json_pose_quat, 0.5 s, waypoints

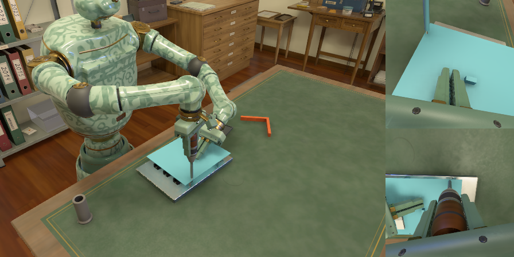R 618 -154 184, 1 0 -100, 0 -100 0, 38. L 576 -49 61, -14 -80 -58, -98 17 0, 5. Base. Camera 1011 -790 775, -43 70 -57, 86 52 -1
{"right": {"position": [0.618, -0.154, 0.184], "rotation": [0.001, -1.000, -0.002, -0.003], "gripper": 0.038}, "left": {"position": [0.576, -0.049, 0.061], "rotation": [0.351, 0.571, -0.681, 0.294], "gripper": 0.005}, "base": [0.000, 0.000, 0.000]}

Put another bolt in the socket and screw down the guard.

{"right": {"position": [0.617, -0.153, 0.179], "rotation": [0.001, -1.000, -0.002, -0.006], "gripper": 0.028}, "left": {"position": [0.576, -0.049, 0.057], "rotation": [0.349, 0.573, -0.682, 0.292], "gripper": 0.007}}
